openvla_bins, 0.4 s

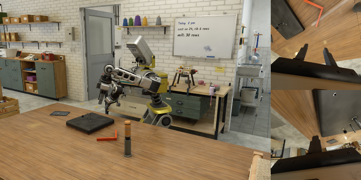R -238 144 1781, -51 68 52, -59 17 -79, 0. L -215 62 1321, -31 90 30, 18 37 -91, 53. Base. Camera 666, 0 -97 -24

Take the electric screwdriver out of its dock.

128 128 128 128 128 128 0 184 142 87 130 83 90 139 128 128 128
